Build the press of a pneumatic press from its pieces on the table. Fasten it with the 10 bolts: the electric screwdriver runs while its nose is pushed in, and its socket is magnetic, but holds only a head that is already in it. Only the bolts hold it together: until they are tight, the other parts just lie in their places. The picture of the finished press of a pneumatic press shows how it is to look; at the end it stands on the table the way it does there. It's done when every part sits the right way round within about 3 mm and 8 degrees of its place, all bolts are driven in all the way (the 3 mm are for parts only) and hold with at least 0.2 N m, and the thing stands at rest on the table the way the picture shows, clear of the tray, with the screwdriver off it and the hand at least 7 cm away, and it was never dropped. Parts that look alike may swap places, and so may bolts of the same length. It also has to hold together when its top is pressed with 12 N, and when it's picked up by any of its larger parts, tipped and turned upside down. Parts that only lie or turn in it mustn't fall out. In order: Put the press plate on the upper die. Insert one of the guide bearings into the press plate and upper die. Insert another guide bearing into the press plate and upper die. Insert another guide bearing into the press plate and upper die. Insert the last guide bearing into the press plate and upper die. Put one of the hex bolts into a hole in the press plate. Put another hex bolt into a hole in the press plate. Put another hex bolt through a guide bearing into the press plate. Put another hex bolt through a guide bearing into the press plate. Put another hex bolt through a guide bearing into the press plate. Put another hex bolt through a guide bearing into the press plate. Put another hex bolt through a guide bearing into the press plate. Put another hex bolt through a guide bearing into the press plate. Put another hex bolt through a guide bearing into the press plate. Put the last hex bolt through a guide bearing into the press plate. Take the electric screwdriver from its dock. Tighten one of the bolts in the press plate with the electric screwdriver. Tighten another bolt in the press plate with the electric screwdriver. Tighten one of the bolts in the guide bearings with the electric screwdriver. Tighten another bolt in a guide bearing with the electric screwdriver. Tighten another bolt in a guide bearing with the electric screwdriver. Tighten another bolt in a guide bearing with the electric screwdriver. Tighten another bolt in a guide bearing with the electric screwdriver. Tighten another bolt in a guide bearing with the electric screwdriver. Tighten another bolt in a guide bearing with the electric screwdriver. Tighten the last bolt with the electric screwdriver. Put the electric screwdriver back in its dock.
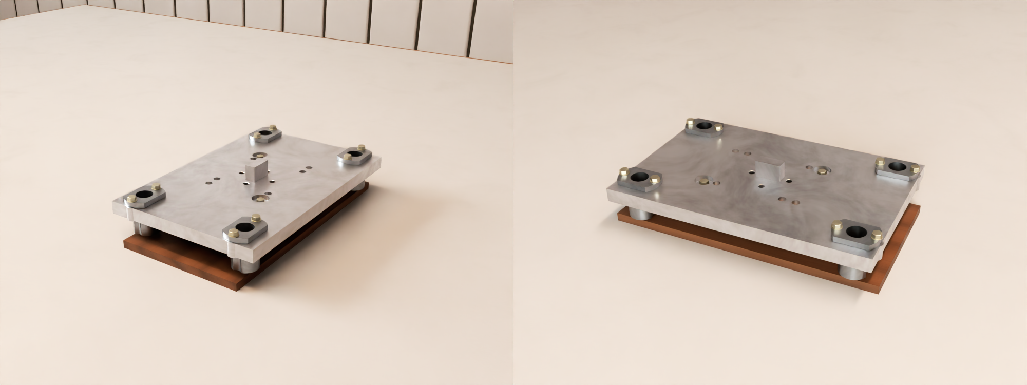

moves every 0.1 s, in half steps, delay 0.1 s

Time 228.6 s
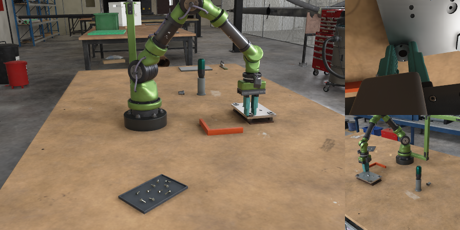C518 R574602550500600500598500519019e515495531

R501504502
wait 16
R501504502500500500514
R500504500500500500508
hold
hold
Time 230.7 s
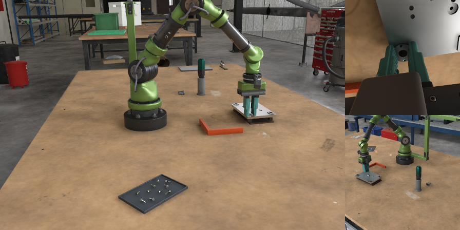C518 R574602550500600500598500519019e516496531

hold
hold
R500504500
hold
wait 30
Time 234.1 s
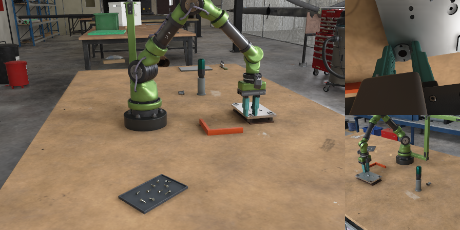C518 R574602550500600500598500519027e516496531

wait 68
R500498500
R499490503
R496480506500500500500
R492474512503500501513
R483474528
